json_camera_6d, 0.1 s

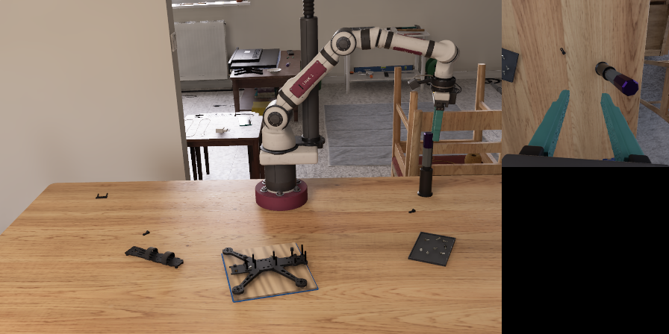R 546 -100 1703, 2 88 47, 21 -46 86, 45. Camera 830, -6 -92 -38
{"arm": {"position": [0.546, -0.100, 1.703], "rotation": [-0.977, -0.079, 0.198, 0.212, -0.460, 0.862], "gripper": 0.045}}

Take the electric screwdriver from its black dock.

{"arm": {"position": [0.554, -0.122, 1.746], "rotation": [-0.999, 0.021, 0.045, 0.032, -0.417, 0.908], "gripper": 0.047}}
